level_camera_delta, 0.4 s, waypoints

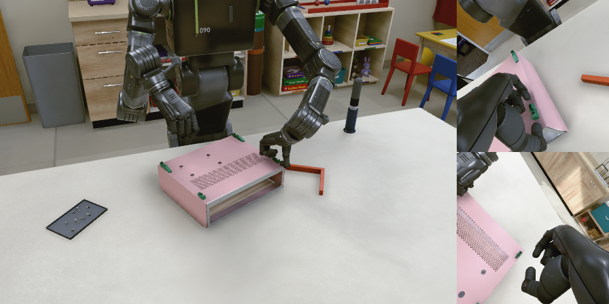R -123 540 964, 0 100 0, 80 0 -60, 8, tips 18 30 107, 18 63 108, 7 44 74, -10 40 66, -21 39 60. L 149 697 1084, -6 100 1, 60 4 -80, 26, tips 16 -18 107, 16 -75 107, 6 -44 74, -10 -40 66, -21 -40 59. Base. Camera 792, 0 52 85, 100 0 0

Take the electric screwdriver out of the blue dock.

R500500500500500500501t500500500i500499500m500500499r500500500l500500500 L500443500500500500501t500500500i500501500m500500500r500500500l500500500 B500500500
